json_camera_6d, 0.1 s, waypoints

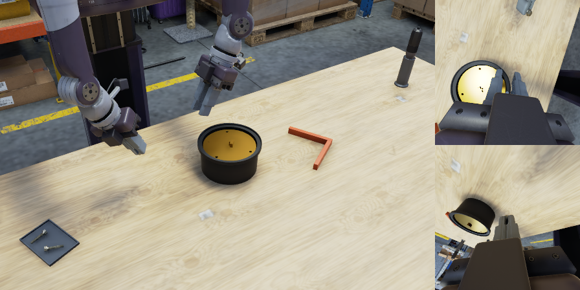R -188 5 1006, 39 52 76, -92 14 37, 5. L -41 -92 1049, -39 86 34, -63 -52 58, 21. Base. Camera 1517, 0 -79 -62
{"right": {"position": [-0.188, 0.005, 1.006], "rotation": [-0.091, 0.841, -0.533, -0.917, 0.138, 0.375], "gripper": 0.005}, "left": {"position": [-0.041, -0.092, 1.049], "rotation": [-0.674, -0.014, -0.739, -0.627, -0.517, 0.582], "gripper": 0.021}, "base": [0.000, 0.000, 0.000]}

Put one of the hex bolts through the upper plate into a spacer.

{"right": {"position": [-0.172, -0.011, 1.014], "rotation": [-0.219, 0.871, -0.440, -0.877, 0.023, 0.481], "gripper": 0.000}, "left": {"position": [-0.047, -0.098, 1.048], "rotation": [-0.608, -0.014, -0.794, -0.669, -0.530, 0.521], "gripper": 0.021}, "base": [0.000, -0.001, 0.000]}
